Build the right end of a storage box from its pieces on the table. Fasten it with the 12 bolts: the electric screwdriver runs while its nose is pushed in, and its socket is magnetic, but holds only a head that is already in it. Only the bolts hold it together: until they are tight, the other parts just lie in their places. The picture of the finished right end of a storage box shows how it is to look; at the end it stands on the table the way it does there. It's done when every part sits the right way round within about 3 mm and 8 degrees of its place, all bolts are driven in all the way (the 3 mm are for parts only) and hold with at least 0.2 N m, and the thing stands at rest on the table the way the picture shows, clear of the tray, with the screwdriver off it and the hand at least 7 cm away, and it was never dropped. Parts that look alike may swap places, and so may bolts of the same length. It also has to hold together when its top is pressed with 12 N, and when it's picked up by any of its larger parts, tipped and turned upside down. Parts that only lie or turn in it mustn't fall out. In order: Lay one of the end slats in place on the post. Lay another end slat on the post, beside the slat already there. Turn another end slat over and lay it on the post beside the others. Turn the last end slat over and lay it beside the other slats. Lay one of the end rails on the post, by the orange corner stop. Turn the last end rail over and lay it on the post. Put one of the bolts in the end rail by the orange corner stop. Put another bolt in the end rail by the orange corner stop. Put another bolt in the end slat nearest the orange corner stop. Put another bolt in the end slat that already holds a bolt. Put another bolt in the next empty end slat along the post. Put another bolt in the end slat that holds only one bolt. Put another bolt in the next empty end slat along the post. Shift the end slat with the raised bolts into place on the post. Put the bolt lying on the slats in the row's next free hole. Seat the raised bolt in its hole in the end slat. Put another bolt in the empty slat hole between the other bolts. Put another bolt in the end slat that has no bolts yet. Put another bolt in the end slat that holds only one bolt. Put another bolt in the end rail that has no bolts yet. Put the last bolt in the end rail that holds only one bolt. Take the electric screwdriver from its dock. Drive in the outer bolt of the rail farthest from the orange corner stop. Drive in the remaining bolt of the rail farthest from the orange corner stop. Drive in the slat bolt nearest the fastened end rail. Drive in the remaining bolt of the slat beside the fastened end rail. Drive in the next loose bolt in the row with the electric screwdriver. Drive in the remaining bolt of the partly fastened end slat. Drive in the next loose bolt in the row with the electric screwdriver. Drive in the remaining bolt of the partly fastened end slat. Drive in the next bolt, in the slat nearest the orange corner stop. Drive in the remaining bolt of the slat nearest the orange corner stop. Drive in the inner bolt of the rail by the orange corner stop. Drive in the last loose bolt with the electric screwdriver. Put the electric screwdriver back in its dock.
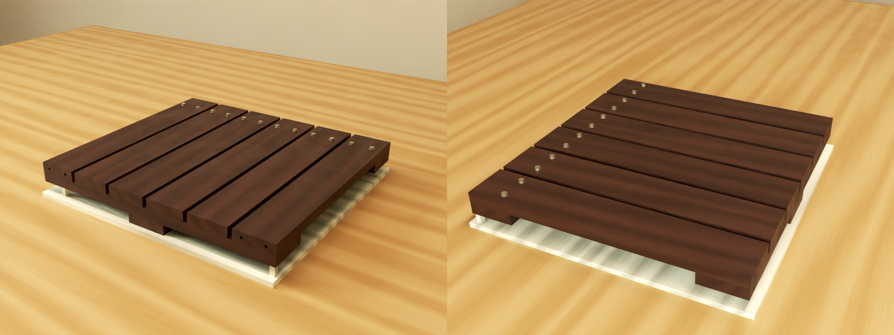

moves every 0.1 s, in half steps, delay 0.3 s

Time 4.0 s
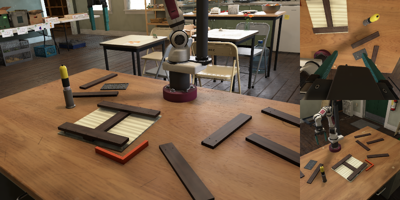C523 R441540563500600500420500560080

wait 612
R500494500
R501482498
R493464505500506500500
R480450516500514500500
R462458531500524500482
R443482548500530500500
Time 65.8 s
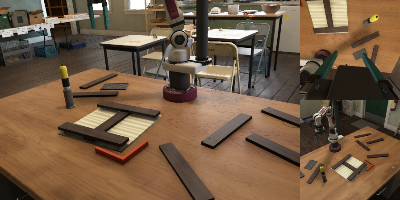C523 R441536563500600500421500561080

R438522554500532500500
R446562548500532500500
R459588537502532501500
R466600529502532501500
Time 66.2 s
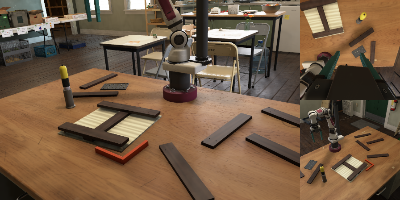C523 R431532571501600500434501575062

R472602521501530503500
R476604519501530503500
R479606518501530503500
R480604516502528501500
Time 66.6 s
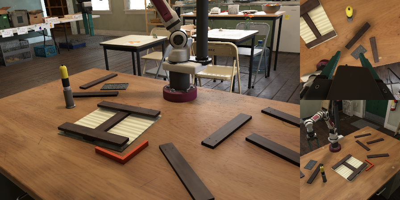C523 R423552577501600500452501588062

R480604516502528501500
R482606515501528503500
R484608516501528503500
R484608516501528503500
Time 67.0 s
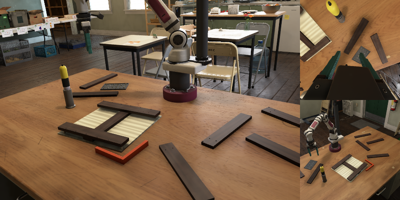C523 R419573581501600500471500596062

R482606515499528502500
R482606515499528502500
R485600515501526503500
R487592511502524501500
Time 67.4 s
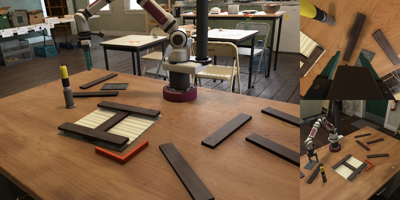C523 R416595584501600500490500599062

R492576507502518501500
R496554503501510503500
R499530502
R499512502499502502500
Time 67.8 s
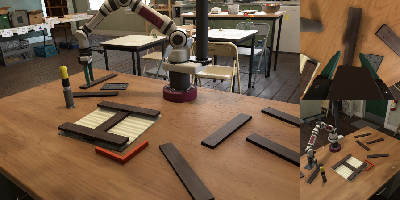C523 R413613586501600500506500600062

hold
hold
hold
hold
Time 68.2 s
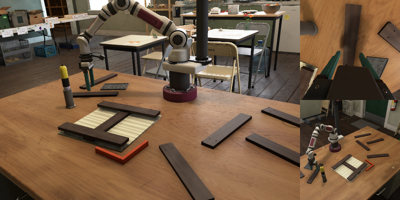C523 R413617586500600500508500600062

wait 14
R501502498
R499512497
R497524496
R497536498
R497540498
R498532499
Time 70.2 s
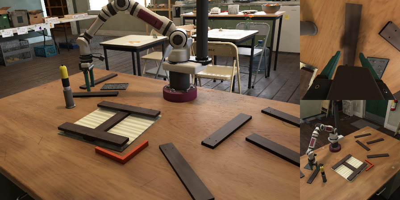C523 R413620586500600500508500600062

R499520502
R499510502
hold
hold
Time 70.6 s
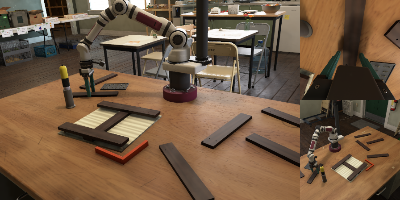C523 R412626585500600500508500600062

R500500500500500500460
R500500500500500500460
R500500500500500500460
R500500500500500500460
R500500500500500500490
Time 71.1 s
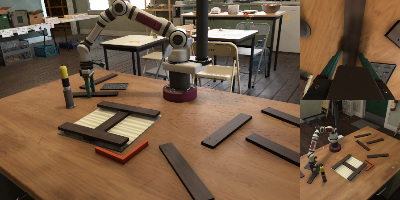C523 R412627586500600500508500600057

R500500500500500500490
R500500500500500500490
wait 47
R500498500
R500494500
R500488500
R501484498
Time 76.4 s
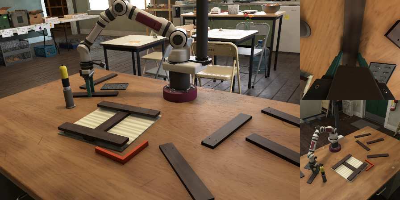C523 R412627586500600500508500600047

R501468498
R500450500
R517438491501494498500
R542438473501484498500
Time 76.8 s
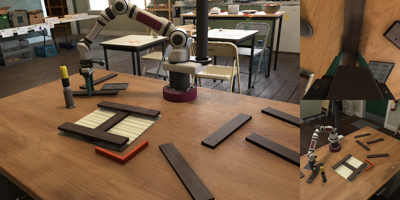C523 R412623585500600500508500600047

R566450456500474500500
R580466444499468497500
R585478438499466497500
R588482432499466497500
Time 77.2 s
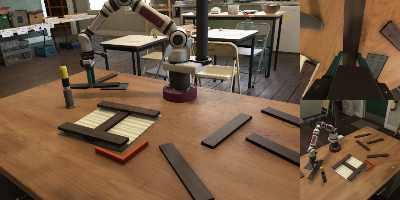C523 R420611581499600501498499600047

R586484429497464496500
R580488423497464496500
R571494418499464497500
R560496412499464497500
